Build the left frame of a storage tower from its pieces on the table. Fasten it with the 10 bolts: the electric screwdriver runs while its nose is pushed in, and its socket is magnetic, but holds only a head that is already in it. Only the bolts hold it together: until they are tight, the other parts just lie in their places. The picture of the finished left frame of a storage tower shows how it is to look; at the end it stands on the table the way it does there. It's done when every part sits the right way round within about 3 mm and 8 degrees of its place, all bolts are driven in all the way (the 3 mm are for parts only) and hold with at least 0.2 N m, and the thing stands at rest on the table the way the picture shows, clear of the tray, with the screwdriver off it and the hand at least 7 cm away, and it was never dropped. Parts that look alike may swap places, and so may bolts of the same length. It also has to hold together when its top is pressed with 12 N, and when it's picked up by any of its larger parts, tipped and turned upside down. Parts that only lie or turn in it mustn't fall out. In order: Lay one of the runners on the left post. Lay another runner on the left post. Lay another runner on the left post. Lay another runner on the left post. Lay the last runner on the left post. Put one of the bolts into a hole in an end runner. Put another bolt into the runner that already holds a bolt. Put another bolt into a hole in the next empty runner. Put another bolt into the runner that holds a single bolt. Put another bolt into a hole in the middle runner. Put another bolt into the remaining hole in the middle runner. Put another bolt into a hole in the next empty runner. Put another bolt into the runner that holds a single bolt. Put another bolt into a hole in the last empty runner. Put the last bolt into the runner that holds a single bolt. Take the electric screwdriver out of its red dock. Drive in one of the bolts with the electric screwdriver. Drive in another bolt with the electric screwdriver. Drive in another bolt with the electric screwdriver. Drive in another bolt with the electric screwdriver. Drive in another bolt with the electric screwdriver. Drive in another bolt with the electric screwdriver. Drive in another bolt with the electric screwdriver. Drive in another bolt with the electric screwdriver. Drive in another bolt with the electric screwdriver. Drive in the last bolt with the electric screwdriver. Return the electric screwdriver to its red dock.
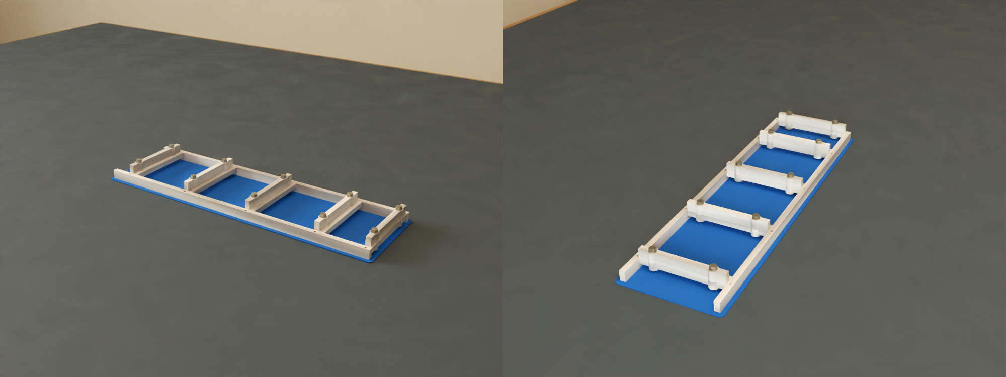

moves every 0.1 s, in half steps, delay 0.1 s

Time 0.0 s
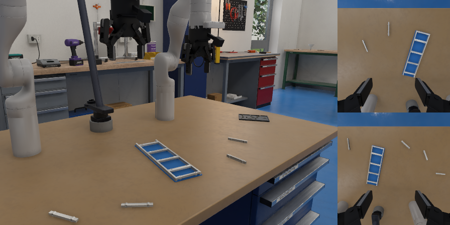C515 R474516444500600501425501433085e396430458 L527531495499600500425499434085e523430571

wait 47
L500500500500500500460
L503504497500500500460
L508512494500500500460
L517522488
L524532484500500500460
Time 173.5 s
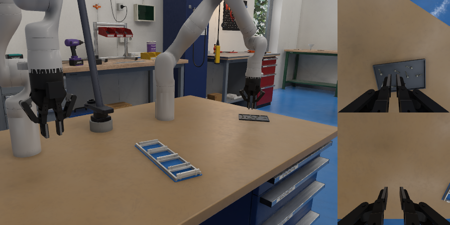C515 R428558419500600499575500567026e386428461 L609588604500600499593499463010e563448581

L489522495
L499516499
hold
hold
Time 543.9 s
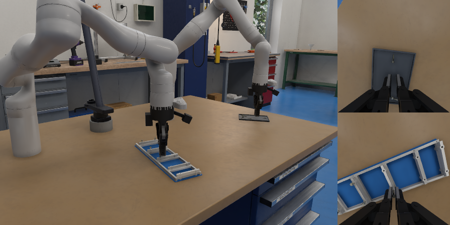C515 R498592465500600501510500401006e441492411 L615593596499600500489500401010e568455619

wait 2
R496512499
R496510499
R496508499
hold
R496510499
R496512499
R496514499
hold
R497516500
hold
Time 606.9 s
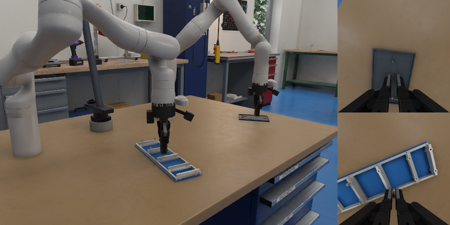C515 R499589462500600496510496401006e442490413 L615593596499600500489500401010e568455619

R493504513501500501500
R495506509
R496506504
R499506501
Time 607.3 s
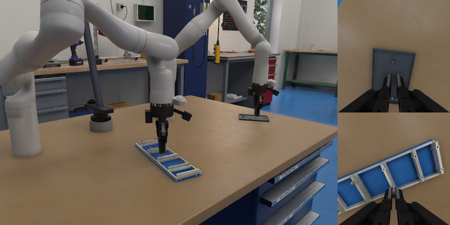C515 R498590465500600496510496401006e443490414 L615593596499600500489500401010e568455619

R500506500
R500506500
R499506499
R499504499
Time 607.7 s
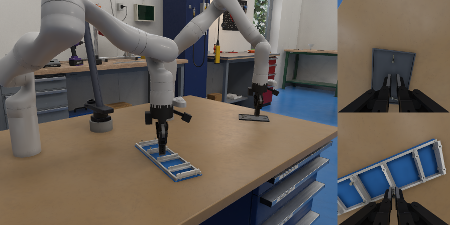C515 R498591465500600496510496401006e443490414 L615593596499600500489500401010e568455619

hold
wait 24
R500502500
R500506500
R500508500
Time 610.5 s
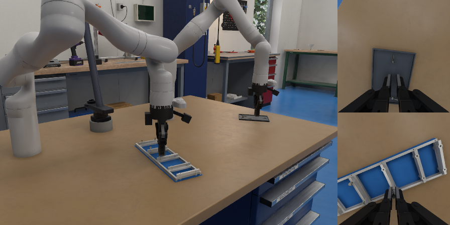C515 R498591465500600496510496401006e443490414 L615593596499600500489500401010e568455619

R501508501
R501510501
R501512501
hold
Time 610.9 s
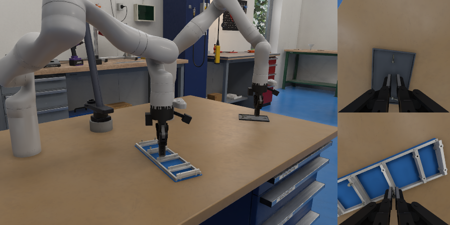C515 R498592465499600496510496401006e443491414 L615593596499600500489500401010e568455619

hold
hold
hold
hold
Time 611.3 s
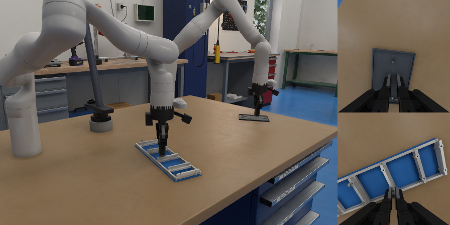C515 R498592465499600496510496401006e444491414 L615593596499600500489500401010e568455619

hold
hold
hold
hold
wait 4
